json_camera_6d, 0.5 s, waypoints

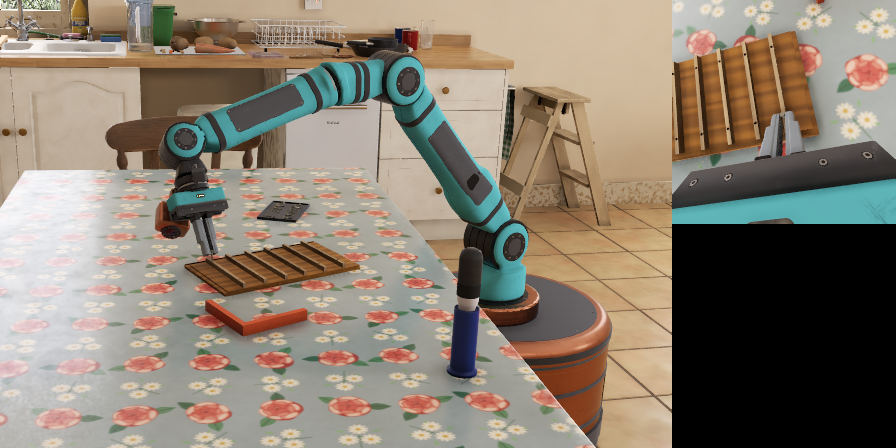R -255 51 1804, 28 94 -18, -83 15 -54, 6. Base. Camera 1395, 3 -95 -30
{"arm": {"position": [-0.255, 0.051, 1.804], "rotation": [0.484, -0.299, -0.823, -0.829, 0.145, -0.540], "gripper": 0.006}, "base": [0.000, 0.000, 0.000]}

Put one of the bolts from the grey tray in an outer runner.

{"arm": {"position": [-0.255, 0.056, 1.806], "rotation": [0.483, -0.300, -0.823, -0.829, 0.145, -0.540], "gripper": 0.005}, "base": [0.000, 0.000, 0.000]}
